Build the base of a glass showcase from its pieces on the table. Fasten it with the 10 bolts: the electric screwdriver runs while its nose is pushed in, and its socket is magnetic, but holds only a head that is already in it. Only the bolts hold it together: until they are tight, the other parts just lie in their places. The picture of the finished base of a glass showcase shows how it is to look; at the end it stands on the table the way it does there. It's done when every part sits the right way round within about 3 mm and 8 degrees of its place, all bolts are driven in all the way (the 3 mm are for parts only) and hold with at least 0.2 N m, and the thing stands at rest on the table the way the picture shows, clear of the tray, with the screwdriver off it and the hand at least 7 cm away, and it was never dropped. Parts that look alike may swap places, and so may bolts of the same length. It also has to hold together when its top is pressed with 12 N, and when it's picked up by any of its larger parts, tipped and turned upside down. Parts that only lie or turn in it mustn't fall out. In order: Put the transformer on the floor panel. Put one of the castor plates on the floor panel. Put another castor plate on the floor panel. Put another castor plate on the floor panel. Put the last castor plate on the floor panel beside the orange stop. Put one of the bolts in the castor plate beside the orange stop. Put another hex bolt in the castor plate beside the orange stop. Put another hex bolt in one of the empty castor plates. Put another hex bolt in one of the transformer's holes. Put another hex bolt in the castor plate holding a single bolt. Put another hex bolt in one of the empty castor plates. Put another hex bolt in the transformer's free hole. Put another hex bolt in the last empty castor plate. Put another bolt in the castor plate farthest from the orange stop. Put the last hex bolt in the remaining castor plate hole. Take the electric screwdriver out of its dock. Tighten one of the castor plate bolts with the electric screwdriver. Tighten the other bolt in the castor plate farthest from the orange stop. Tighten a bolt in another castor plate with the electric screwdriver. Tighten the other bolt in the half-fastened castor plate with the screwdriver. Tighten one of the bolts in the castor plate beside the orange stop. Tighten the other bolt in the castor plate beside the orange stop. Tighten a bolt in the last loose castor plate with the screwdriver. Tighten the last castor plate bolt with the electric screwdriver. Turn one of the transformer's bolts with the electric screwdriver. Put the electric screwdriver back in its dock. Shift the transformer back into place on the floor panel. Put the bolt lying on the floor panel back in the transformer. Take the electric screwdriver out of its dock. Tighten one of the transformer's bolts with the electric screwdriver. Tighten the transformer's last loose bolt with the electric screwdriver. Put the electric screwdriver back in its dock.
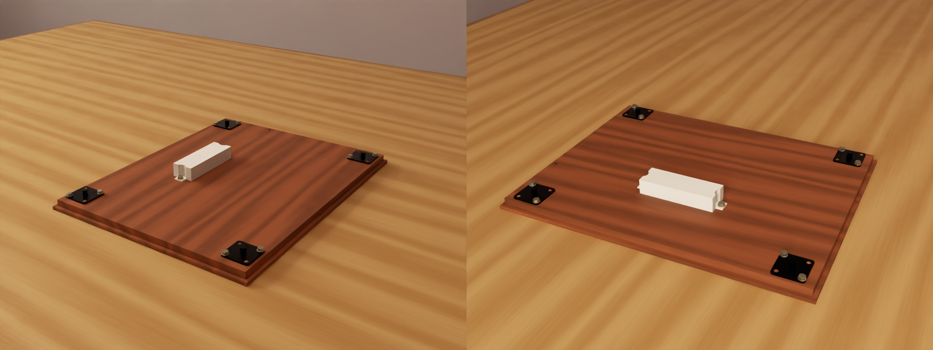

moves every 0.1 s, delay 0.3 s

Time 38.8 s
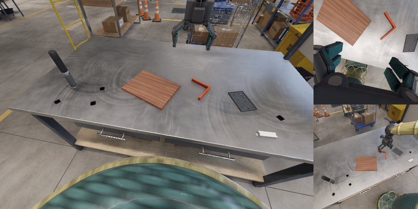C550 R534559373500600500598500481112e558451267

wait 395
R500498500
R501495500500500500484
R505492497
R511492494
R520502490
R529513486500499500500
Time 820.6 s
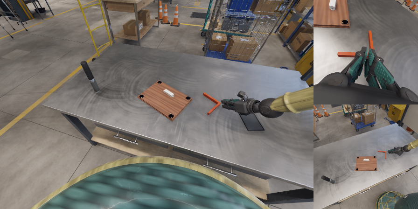C550 R602646375466568565589500546006e647501284

R456499533493493493500
R455499533493492493500
R455499533493492493500
R456498534493493493500
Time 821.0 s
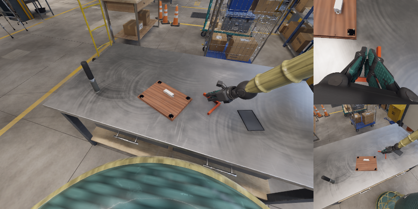C550 R583646389467578553583496556006e628497302

R456499534492494493500
R456500534492494493500
R456501534492494493500
R455501533492494493500e472524532
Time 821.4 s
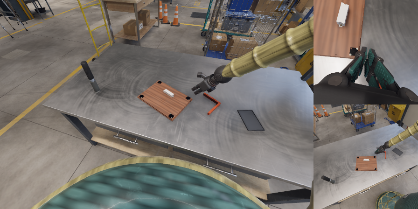C550 R563646404471587540576495565006e619502313

R455501533492495493500
R456501535492496492500
R456501535492496492500
R454502535491497492500e448528531
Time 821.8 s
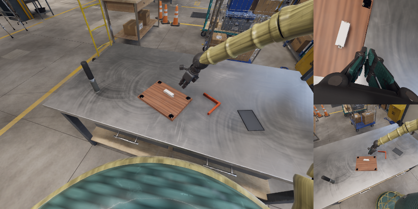C550 R544646418478594526569496572006e610512327

R454502534491498491500
R455502534492499491500
R457505532493500491500e438539523
R460510529493500492500
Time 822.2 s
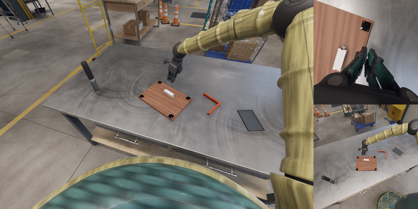C550 R524647434489599511565499576006e589524341

R470515522495501494500
R478515515497501495500
R489511508499501497500
R496507504
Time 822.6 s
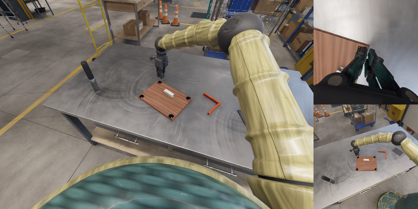C550 R507650447501600498564501577006e563541351

hold
hold
R500500500
hold
